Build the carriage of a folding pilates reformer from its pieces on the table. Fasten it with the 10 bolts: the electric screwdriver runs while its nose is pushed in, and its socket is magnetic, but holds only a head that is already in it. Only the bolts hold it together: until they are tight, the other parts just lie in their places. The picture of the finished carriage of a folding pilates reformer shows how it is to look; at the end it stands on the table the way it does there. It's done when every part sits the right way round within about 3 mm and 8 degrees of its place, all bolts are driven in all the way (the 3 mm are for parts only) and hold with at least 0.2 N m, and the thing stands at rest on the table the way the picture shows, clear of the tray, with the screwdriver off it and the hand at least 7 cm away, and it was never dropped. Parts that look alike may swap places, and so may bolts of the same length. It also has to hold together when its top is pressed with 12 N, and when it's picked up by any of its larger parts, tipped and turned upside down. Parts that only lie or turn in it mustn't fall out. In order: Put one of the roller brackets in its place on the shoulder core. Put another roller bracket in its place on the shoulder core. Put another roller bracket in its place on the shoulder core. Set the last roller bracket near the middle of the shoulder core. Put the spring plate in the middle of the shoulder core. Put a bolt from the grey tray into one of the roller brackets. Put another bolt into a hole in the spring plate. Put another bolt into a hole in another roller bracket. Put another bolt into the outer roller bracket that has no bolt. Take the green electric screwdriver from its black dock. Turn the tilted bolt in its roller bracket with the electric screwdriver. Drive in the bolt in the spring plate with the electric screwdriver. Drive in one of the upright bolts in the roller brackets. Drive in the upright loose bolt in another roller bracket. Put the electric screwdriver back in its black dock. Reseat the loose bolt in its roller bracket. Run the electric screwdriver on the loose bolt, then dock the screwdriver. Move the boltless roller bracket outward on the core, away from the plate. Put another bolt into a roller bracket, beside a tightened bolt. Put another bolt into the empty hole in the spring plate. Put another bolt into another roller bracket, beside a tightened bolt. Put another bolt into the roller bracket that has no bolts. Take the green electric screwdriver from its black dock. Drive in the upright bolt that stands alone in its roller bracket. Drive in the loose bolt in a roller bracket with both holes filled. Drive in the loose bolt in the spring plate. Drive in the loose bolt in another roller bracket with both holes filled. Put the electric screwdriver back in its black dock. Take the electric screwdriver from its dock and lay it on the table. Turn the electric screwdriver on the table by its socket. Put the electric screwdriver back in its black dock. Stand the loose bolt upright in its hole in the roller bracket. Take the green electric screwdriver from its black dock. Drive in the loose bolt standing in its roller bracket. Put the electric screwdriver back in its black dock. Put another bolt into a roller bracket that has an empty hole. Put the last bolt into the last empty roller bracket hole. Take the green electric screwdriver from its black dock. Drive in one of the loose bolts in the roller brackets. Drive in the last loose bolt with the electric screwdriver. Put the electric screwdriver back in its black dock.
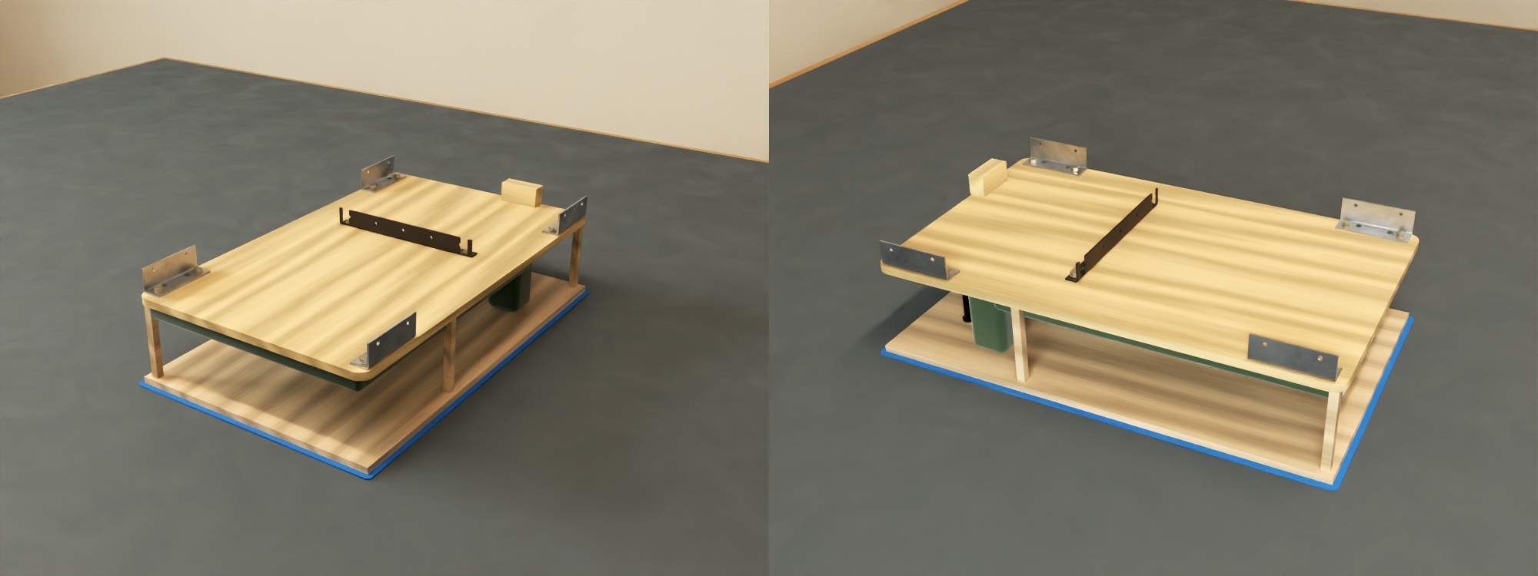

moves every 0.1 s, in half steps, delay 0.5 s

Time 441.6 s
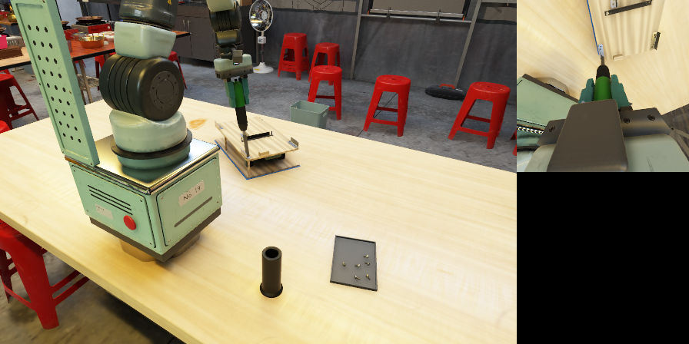C531 R486586483512599490590493542030e463465440

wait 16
R500504500
R500506500
R500508500
R502508499
R502508499
hold
hold
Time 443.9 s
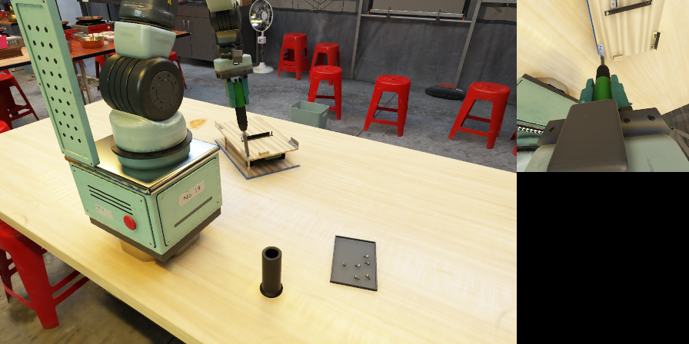C531 R486586483512599490590493542030e463465440

hold
R500506500
hold
hold
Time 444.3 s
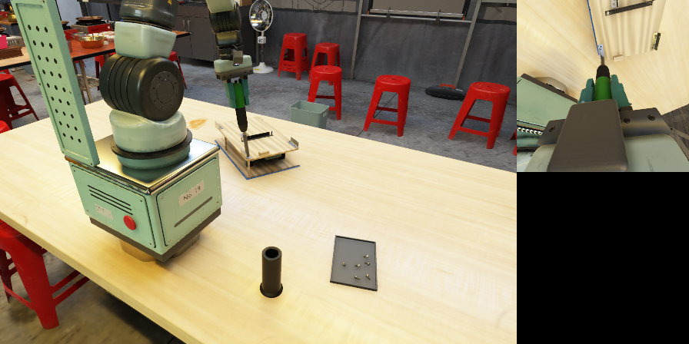C531 R487587483512599490590493543030e464465441

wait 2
R502508499
hold
R500506500
hold
R502506499501500502500
R505506496503500503500
R505506496504500505500
R506504495504502505500
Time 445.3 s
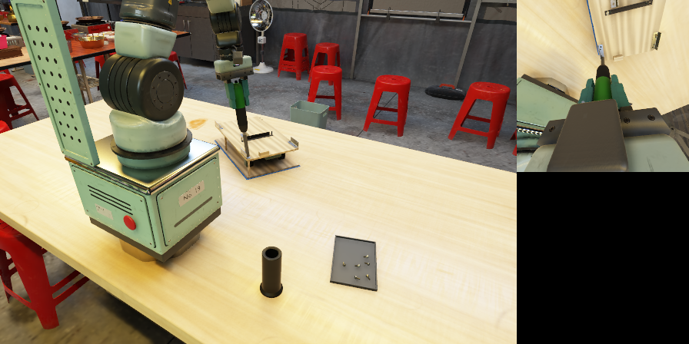C531 R487587483512599490590493542030e464465441

R508506493504500505500
R508506491505500506500
R508504491505500506500
R509504492505500506500
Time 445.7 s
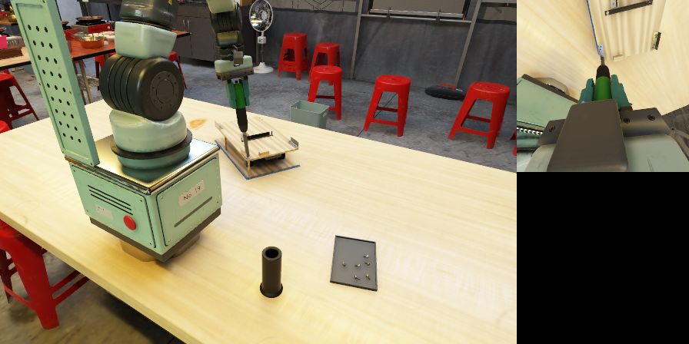C531 R487587483511599491590494543030e464465440

R509506492505500506500
R509506492505500506500
R508504491504500505500
R506504492504502505500
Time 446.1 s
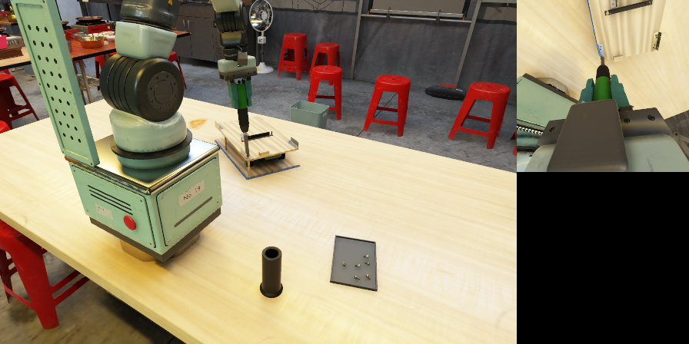C531 R489587482507600494591496542030e466464438

R508506493504502505500
R506506495
R505506496501500502500
hold
